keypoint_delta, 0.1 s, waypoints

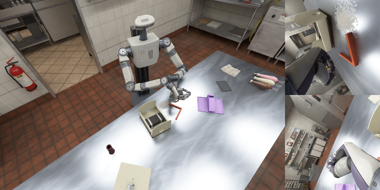R 301 808 691, 97 -1 -24, -22 26 -94, 0, tips 17 31 122, 22 42 123, 5 41 122, -10 39 75, -21 37 73. L 253 979 760, 53 45 -72, 84 -18 51, 0, tips 18 -39 106, 19 -52 108, 7 -44 70, -9 -41 62, -21 -40 56. Base. Camera 1075, -5 75 66, 100 7 0

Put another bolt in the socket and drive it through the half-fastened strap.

R500499501501502500501502500t501505499i499498499r500502491l500502485 L500499500t500499499i500501500m500500500r500501501l500500500 B500500500
